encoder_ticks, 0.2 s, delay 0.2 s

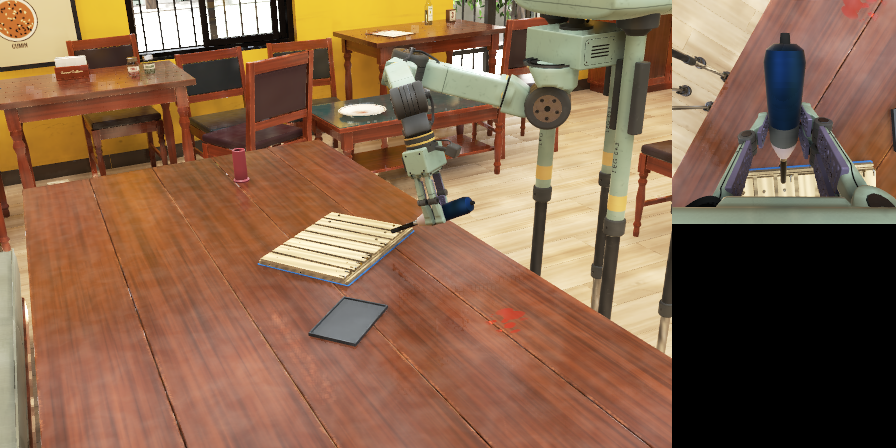R joints 41 104 -86 107 -62 79 -55, 652 180 115, -14 27 -95, 86 51 1, 37. Torso joints 598. Base. Camera 1398 1373 690, -36 -85 -39, -91 41 -5
2515,3229,1066,3267,1348,2945,1418,37,598,0,0,2048

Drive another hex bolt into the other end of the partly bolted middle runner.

2382,3312,949,3343,1196,2934,1564,20,599,0,0,2048
